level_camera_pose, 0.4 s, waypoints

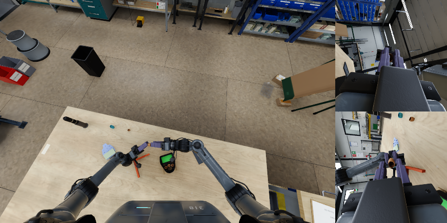R -93 783 69, -95 30 8, 31 89 32, 26. L -148 801 70, 73 -45 51, -32 -89 -33, 13. Base. Head 0 69. Camera 970, 0 93 36, 100 0 0
R477696267405530508531589532026 L463700267573455551468411467013 B500500500 E500500

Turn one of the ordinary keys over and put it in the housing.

R473697267405531507532590530026 L463700267573455551468411467007
